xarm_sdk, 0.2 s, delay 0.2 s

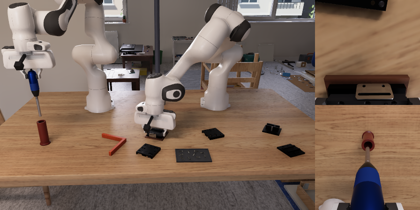R 465 -546 329, 0 0 -100, 0 -100 0, 35. L 436 -30 33, 0 -1 -100, -39 -92 1, 77. Camera 1541 -49 631, -92 3 -38, 3 100 0
right.set_servo_cartesian([465.2, -545.7, 328.6, -179.8, 0.0, 0.0])
right.set_gripper_position(369)
left.set_servo_cartesian([435.7, -29.5, 32.7, 179.5, -0.1, -22.9])
left.set_gripper_position(818)

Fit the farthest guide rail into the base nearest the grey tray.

right.set_servo_cartesian([465.2, -545.8, 329.6, -179.8, 0.0, 0.0])
right.set_gripper_position(0)
left.set_servo_cartesian([436.9, -28.3, 31.0, 179.5, -0.1, -22.9])
left.set_gripper_position(723)
